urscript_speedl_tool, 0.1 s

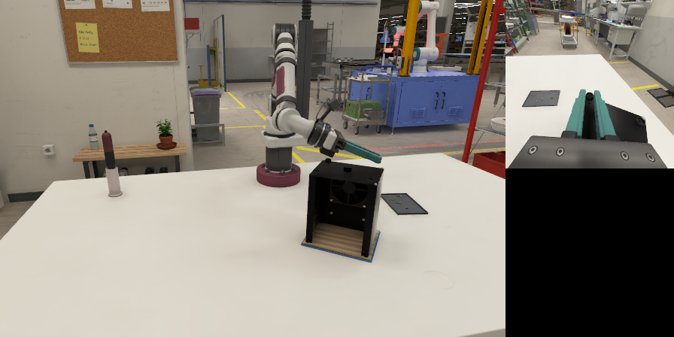R 307 270 827, 92 37 -10, -11 -1 -99, 15. Camera 497, 0 34 94, 100 1 0

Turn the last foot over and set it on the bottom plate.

speedl(in_tool([-0.010, -0.003, -0.002, 0.00, 0.00, 0.00]), a=5)
rq_move(254)
